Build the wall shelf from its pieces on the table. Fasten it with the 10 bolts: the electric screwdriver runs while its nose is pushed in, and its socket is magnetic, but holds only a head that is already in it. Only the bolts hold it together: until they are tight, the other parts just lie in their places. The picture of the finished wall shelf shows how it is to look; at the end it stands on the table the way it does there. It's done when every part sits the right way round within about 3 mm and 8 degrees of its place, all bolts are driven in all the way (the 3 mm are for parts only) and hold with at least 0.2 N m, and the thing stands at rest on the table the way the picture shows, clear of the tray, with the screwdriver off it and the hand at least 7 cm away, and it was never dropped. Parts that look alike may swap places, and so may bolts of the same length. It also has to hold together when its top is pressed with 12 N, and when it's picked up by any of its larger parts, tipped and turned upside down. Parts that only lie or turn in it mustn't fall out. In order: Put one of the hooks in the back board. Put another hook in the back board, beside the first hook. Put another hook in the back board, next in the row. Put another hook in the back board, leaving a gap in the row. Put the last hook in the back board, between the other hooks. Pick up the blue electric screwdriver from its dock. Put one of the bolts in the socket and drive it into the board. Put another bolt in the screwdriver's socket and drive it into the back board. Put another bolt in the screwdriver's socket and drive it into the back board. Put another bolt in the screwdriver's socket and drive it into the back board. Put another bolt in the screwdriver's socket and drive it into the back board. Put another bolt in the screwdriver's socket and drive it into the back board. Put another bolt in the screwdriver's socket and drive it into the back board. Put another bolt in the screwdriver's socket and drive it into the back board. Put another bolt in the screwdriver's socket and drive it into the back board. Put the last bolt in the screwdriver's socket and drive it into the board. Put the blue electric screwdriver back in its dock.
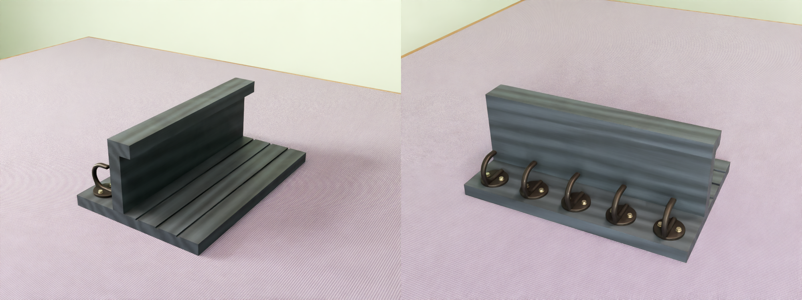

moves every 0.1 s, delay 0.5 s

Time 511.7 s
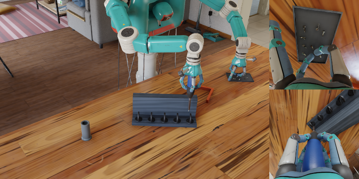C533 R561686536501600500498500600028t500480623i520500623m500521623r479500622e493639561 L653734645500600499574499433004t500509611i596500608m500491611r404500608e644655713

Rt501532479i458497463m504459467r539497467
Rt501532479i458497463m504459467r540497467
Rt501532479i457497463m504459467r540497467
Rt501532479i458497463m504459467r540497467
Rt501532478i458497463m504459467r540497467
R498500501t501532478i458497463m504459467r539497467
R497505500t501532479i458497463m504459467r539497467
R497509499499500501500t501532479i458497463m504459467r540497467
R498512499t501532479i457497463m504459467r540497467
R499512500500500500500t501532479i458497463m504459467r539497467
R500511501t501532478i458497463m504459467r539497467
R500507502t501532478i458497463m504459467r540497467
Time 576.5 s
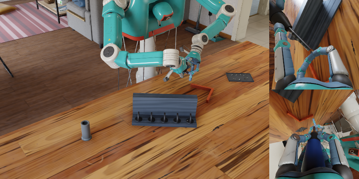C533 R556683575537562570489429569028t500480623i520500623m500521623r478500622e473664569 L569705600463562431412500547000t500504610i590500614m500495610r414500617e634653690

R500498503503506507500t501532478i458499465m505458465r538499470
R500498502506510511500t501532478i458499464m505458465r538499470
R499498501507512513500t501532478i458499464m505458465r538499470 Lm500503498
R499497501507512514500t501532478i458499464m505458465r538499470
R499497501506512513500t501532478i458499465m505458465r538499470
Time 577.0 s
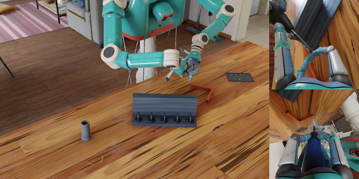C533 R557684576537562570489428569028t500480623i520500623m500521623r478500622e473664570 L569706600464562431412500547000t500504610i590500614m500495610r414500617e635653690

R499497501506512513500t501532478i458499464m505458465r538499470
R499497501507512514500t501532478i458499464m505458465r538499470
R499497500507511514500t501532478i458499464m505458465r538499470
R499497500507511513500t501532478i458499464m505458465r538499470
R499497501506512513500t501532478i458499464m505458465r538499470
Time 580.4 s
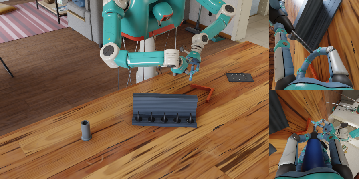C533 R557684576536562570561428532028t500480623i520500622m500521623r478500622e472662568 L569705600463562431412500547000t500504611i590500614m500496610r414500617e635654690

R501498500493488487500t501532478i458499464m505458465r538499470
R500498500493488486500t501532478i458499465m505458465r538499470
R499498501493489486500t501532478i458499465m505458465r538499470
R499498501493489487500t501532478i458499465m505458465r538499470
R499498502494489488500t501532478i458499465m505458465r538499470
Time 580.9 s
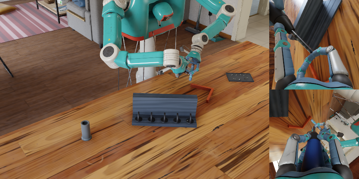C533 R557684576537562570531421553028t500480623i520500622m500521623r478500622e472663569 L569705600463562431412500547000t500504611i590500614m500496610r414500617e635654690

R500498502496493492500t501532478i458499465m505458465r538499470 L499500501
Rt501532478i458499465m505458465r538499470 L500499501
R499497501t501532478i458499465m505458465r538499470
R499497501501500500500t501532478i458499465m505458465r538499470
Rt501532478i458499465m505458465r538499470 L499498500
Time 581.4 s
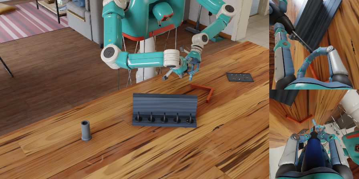C533 R557684576537562569498426567028t500480623i520500623m500521623r478500622e473665570 L569705600463562431412500547000t500504611i590500614m500496610r414500617e635653690

Rt501532478i458499465m505458465r538499470
Rt501532478i458499465m505458465r538499470
Rt501532478i458499465m505458465r538499470
Rt501532478i458499465m505458465r538499470
Rt501532478i458499465m505458465r538499470
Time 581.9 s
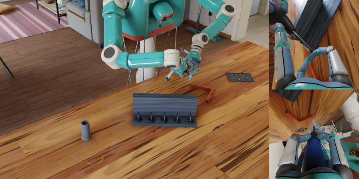C533 R557685576537562569489429569028t500480623i520500623m500521623r478500622e473665570 L569705600463562431412500547000t500504611i590500614m500496610r414500617e635654690

Rt501532478i458499465m505458465r538499470
Rt501532478i458499465m505458465r538499470
Rt501532478i458499465m505458465r538499470
Rt501532478i458499465m505458465r538499470
Rt501532478i458499465m505458465r538499470
Rt501532478i458499465m505458465r538499470
Rt501532478i458499465m505458465r538499470
Rt501532478i458499465m505458465r538499470
Rt501532478i458499465m505458465r538499470
Rt501532478i458499465m505458465r538499470
Rt501532478i458499465m505458465r538499470
Rt501532478i458499465m505458465r538499470
Rt501532478i458499465m505458465r538499470
Rt501532478i458499465m505458465r538499470
Rt501532478i458499465m505458465r538499470
Rt501532478i458499465m505458465r538499470
Rt501532478i458499465m505458465r538499470
Rt501532478i458499465m505458465r538499470
Rt501532478i458499465m505458465r538499470
Rt501532478i458499465m505458465r538499470
Rt501532478i458499465m505458465r538499470
Rt501532478i458499465m505458465r538499470
Rt501532478i458499465m505458465r538499470
Rt501532478i458499465m505458465r538499470
Rt501532478i458499465m505458465r538499470
Rt501532478i458499465m505458465r538499470
Rt501532478i458499465m505458465r538499470
Rt501532478i458499465m505458465r538499470
Rt501532478i458499465m505458465r538499470
Rt501532478i458499465m505458465r538499470
Rt501532478i458499465m505458465r538499470
Rt501532478i458499465m505458465r538499470
Rt501532478i458499465m505458465r538499470
Rt501532478i458499465m505458465r538499470
Rt501532478i458499465m505458465r538499470
Rt501532478i458499465m505458465r538499470
Rt501532478i458499465m505458465r538499470
Rt501532478i458499465m505458465r538499470
Rt501532478i458499465m505458465r538499470
Rt501532478i458499465m505458465r538499470
Rt501532478i458499465m505458465r538499470
Rt501532478i458499465m505458465r538499470
Rt501532478i458499465m505458465r538499470
Rt501532478i458499465m505458465r538499470
Rt501532478i458499465m505458465r538499470
Rt501532478i458499465m505458465r538499470
Rt501532478i458499465m505458465r538499470
Rt501532478i458499465m505458465r538499470
Rt501532478i458499465m505458465r538499470
Rt501532478i458499465m505458465r538499470
Rt501532478i458499465m505458465r538499470
Rt501532478i458499465m505458465r538499470
Rt501532478i458499465m505458465r538499470
Rt501532478i458499465m505458465r538499470
Rt501532478i458499465m505458465r538499470
Rt501532478i458499465m505458465r538499470
Rt501532478i458499465m505458465r538499470
Rt501532478i458499465m505458465r538499470
Rt501532478i458499465m505458465r538499470
Rt501532478i458499465m505458465r538499470
Rt501532478i458499465m505458465r538499470
Rt501532478i458499465m505458465r538499470
Rt501532478i458499465m505458465r538499470
Rt501532478i458499465m505458465r538499470
Rt501532478i458499465m505458465r538499470
Rt501532478i458499465m505458465r538499470
Rt501532478i458499465m505458465r538499470
Rt501532478i458499465m505458465r538499470
Rt501532478i458499465m505458465r538499470
Rt501532478i458499465m505458465r538499470
Rt501532478i458499465m505458465r538499470
Rt501532478i458499465m505458465r538499470
Rt501532478i458499465m505458465r538499470
Rt501532478i458499465m505458465r538499470
Rt501532478i458499465m505458465r538499470
Rt501532478i458499465m505458465r538499470
Rt501532478i458499465m505458465r538499470
Rt501532478i458499465m505458465r538499470
Rt501532478i458499465m505458465r538499470
Rt501532478i458499465m505458465r538499470
Rt501532478i458499465m505458465r538499470
Rt501532478i458499465m505458465r538499470
Rt501532478i458499465m505458465r538499470
Rt501532478i458499465m505458465r538499470
Rt501532478i458499465m505458465r538499470
Rt501532478i458499465m505458465r538499470
Rt501532478i458499465m505458465r538499470
Rt501532478i458499465m505458465r538499470
Rt501532478i458499465m505458465r538499470
Rt501532478i458499465m505458465r538499470
Rt501532478i458499465m505458465r538499470
Rt501532478i458499465m505458465r538499470
Rt501532477i458499464m505458465r538499469
Rt501532478i458499465m505458465r538499470
Rt501532478i458499465m505458465r538499470
Rt501532478i458499465m505458465r538498470
Rt501532477i458499464m505458465r538498469
Rt501532477i458499464m505458465r539498469
Rt501532478i458499465m505458465r538498470 L499499500r499500499
Rt501532478i458499465m505458465r538498470 Lt500500499i502500499m500500499r497500498
Rt501532478i458499465m505458465r538498470 Lt500504500i504500497m500496500r493500495
Rt501532478i458499465m505458465r538498470 Lt500507501i506500495m500493501r491500493
Rt501532478i458499465m505458465r538498470 Lt500507501m500493502r492500494
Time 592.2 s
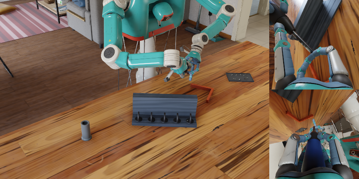C533 R557685576537562570489429569028t500480623i520500623m500521623r478500622e473665570 L569705600463562431412500547000t500504611i590500614m500496610r414500617e635654690

Rt501532478i458499465m505458465r538498470 Lt500506501m500493502
Rt501532478i458499465m505458465r539498470 Lt500502500
R499497500t501532478i458499465m505458465r539498470 Lm500499500
Rt501532478i458499465m505458465r539498470
Rt501532478i458499465m505458465r539498470
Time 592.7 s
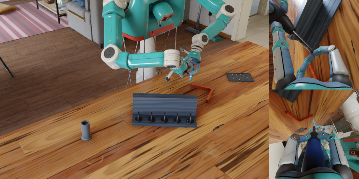C533 R557685577536562570489429569028t500480623i520500623m500521623r478500622e473665570 L569706600463562431412500547003t500509611i594500611m500492610r407500611e635654690

R499497500t501532478i458499465m505458465r539498470
R496493494t501532478i458499465m505458465r539498470
R493489486t501532478i458499465m505458465r539498470
R490489480t501532478i458499465m505458465r539498470
R489490478t501532478i458499465m505458465r539498470 L500498502
R489486478t501532478i458499465m505458465r539498470 L503493507e505494503
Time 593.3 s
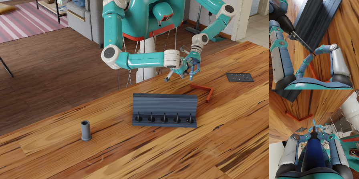C533 R557685577537561570489428569028t500480623i520500623m500521623r478500622e473665570 L569706600463562431412500547011t500512611i596500609m500488611r404500608e634654690

R490481478498500501500t501532478i458499465m505458465r539498470 L507489512502498502500
R499477475490499504500t501532478i458499465m505458465r539498470 L515492517508491507500
R511475472480499508500t501532478i458499465m505458465r539498470 L524499520515483514500t500497500m500503500
R520477470474499512500t501532478i458499465m505458465r539498470 L531505522520477518500t500496497m500506496r501500501
R522481468471498513500t501532478i458499465m505458465r539498470 L534507523522474519500t500491493i497500502m500514489r503500503e512494521
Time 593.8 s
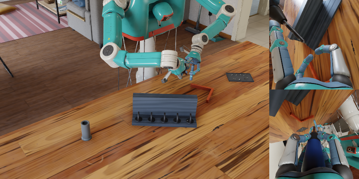C533 R553681567537561570489428569028t500480623i520500623m500521623r478500622e473662568 L569705600463562431412500547010t500512611i596500609m500488611r404500608e635654690

R522481466470498514500t501532478i458499465m505458465r539498470 L534507522523472518500t500486489i495500504m500520482r506500505
R522481466470498514500t501532478i458499465m505458465r539498470 L534507520523470517500t500491493i495500504m500514489r506500505
R521489471473498512500t501532478i458499465m505458465r539498470 L532508520521469516500t500494497i495500504m500511493r506500505
R517500476478499510500t501532477i458499464m505458465r539498469 L531509522520468515500t500504505i504500496m500495505r495500496
R510517484486499507500t501532478i458499464m505458465r539498469 L530509523520467513500t500504504r495500495
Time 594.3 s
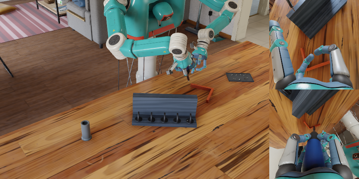C533 R557671551525584548496452587028t500480623i520500623m500521623r478500622e481647561 L582705610467571438406472517003t500509609i596500609m500492609r404500609e641651699

R504533492493499503500t501532478i458499464m505458465r539498469 L531508523520466512500r496500496
R500541499t501532478i458499464m505458465r539498469 L532507523519465510500i503500498r497500497
R499539503t501532478i458499464m505458465r539498469 L533508522518464509500i501500500r498500498e504497511
R498533506t501532478i458499464m505458465r539498469 L533509522517463507500r496500496
R498527506t501532478i458499464m505458465r539498469 L533508521516463506500i499500500
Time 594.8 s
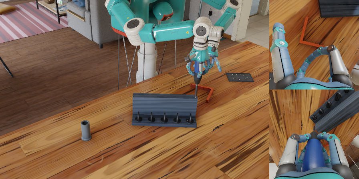C533 R567667534503600503498497600028t500480623i520500623m500521623r478500622e500630561 L600711622475585453430451449000t500507610i592500612m500495609r408500612e645650709

R498520504t501532478i458499464m505458465r539498469 L532509521516463504500
R498515503t501532478i458499464m505458465r539498469 L530510521515462503500
R499507502t501532478i458499464m505458465r539498469 L531509520514461501500i503500497
Rt501532478i458499464m505458465r539498469 L531509520513461500500i503500497
Rt501532478i458499464m505458465r539498469 L530511520511464498500
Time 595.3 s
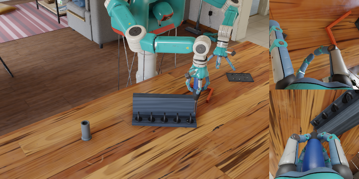C533 R568689534501600500498500600028t500480623i520500623m500521623r478500622e501639563 L619716634485595471490470405004t500509611i596500608m500491611r408500612e647650717

R499497501t501532478i458499464m505458465r539498469 L528513519510468497500i503500497
Rt501532478i458499464m505458465r539498469 L521515515507478498500
Rt501532478i458499464m505458465r539498469 L513518510503489498500
Rt501532478i458499464m505458465r539498469 L508518506501496499500
Rt501532478i458499464m505458465r539498469 L505516503
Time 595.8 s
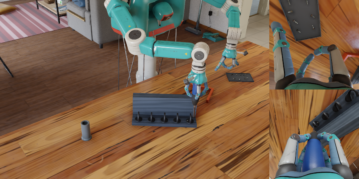C533 R567695535501600500498500600028t500480623i520500623m500521623r478500622e500643564 L637722645496599491559495420004t500509611i593500611m500491611r408500612e647651720

Rt501532478i458499464m505458465r539498469 L502510501
Rt501532478i458499464m505458465r539499469
Rt501532478i458499464m505458465r539499469
Rt501532478i458499464m505458465r539499469
Rt501532478i458499464m505458465r539499469
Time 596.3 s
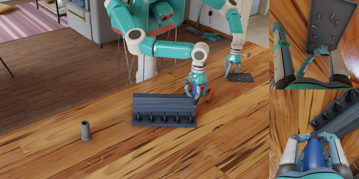C533 R567695535501600500498500600028t500480623i520500623m500521623r478500622e500643564 L646732652500600499580499439004t500509611i593500611m500491611r408500612e646654720

Rt501532478i458499464m505458465r539499469
Rt501532478i458499464m505458465r539499469
Rt501532478i458499464m505458465r539499469
Rt501532478i458499464m505458465r539499469
Rt501532478i458499464m505458465r539499469
Rt501532478i458499464m505458465r539499469
Rt501532478i458499464m505458465r539499469
Rt501532478i458499464m505458465r539499469
Rt501532478i458499464m505458465r539499469
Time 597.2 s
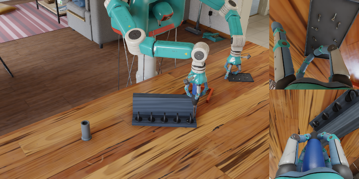C533 R567695535501600500498500600028t500480623i520500623m500521623r478500622e500643564 L647734652500600499579499439004t500509611i593500611m500491611r408500612e645655720

Rt501532478i458499464m505458465r539499469
Rt501532478i458499464m505458465r539499469
Rt501532478i458499464m505458465r539499469
Rt501532478i458499464m505458465r539499469
Rt501532478i458499464m505458465r539499469
Rt501532478i458499464m505458465r539499469
Rt501532478i458499464m505458465r539499469
Rt501532478i458499464m505458465r539499469
Rt501532478i458499464m505458465r539499469
Rt501532478i458499464m505458465r539499469
Rt501532478i458499464m505458465r539499469
Rt501532478i458499464m505458465r539499469
Rt501532478i458499464m505458465r539499469
Rt501532478i458499464m505458465r539499469
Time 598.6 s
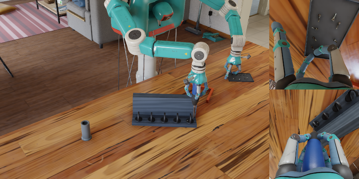C533 R567695535501600500498500600028t500480623i520500623m500521623r478500622e500643564 L647734652500600499579499439004t500509611i593500611m500491611r408500612e645655720

Rt501532478i458499464m505458465r539499469
Rt501532478i458499464m505458465r539499469
Rt501532478i458499464m505458465r539499469
Rt501532478i458499464m505458465r539499469
Rt501532478i458499464m505458465r539499469
Rt501532478i458499464m505458465r539499469
R499499500t501532478i458499464m505458465r539499469
R498502500500501500500t501532478i458499464m505458465r539499469
R498503500t501532478i458499464m505458465r539499469
R499502501t501532478i458499464m505458465r539499469
R499501501t501532478i458499464m505458465r539499469
R499502501t501532478i458499464m505458465r539499469
R499502501t501532478i458499464m505458465r539499469
